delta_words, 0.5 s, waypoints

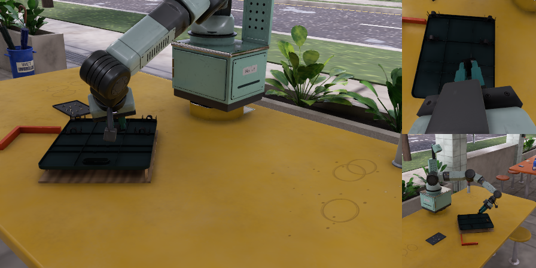R -198 360 908, -8 72 69, 96 -13 25, 16. Camera 479, 1 39 92, 100 -2 0

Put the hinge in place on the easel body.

R left 39 down 35 away 1 tipnear 2 cw 12 tipleft 7 close 6
